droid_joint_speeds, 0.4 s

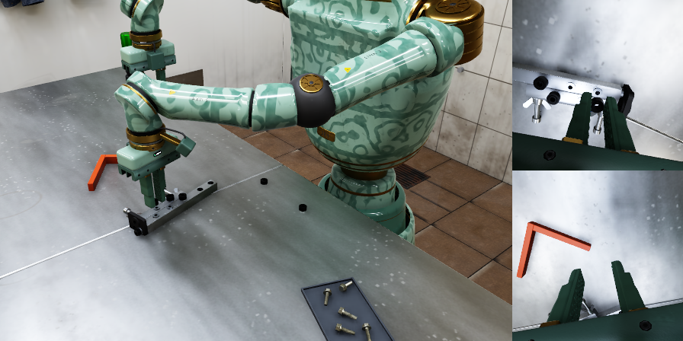R joints 127 51 -118 113 -106 91 -61, 477 -250 162, -1 0 -100, -100 0 1, 34. L joints 85 -6 -70 44 100 -113 7, 612 -6 65, -1 0 -100, 97 24 0, 16. Torso joints 238. Base. Camera 951 760 613, -52 -68 -51, -79 61 0

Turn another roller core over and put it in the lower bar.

[0.00, 0.00, 0.00, 0.00, 0.00, 0.00, 0.00, 0.70, -0.06, -0.03, -0.01, -0.09, -0.11, 0.13, -0.12, 0.90, 0.000, 0.000, 0.000, 0.000]
